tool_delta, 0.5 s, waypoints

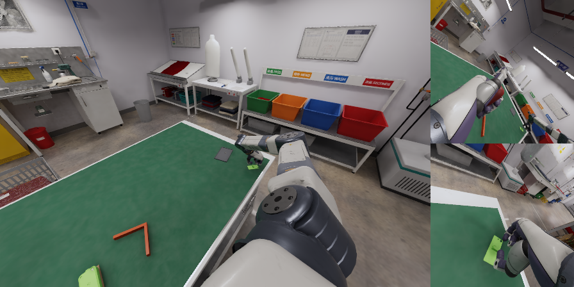R 254 660 685, 0 100 0, 99 0 16, 11, tips 17 28 107, 17 66 108, 7 44 74, -10 40 66, -21 39 59. L -450 323 -15, 75 0 67, 67 0 -75, 0, tips 65 -96 78, 21 -37 80, 5 -31 70, -11 -29 67, -29 -44 75. Base. Head -51 36. Camera 693, 0 59 81, 100 0 0

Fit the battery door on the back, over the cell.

R499499534500500500501t500500500i500500500m500500500l500500500 L501500500500499500500t499500501i500500494m500498495r500498497l500500499 B500500500
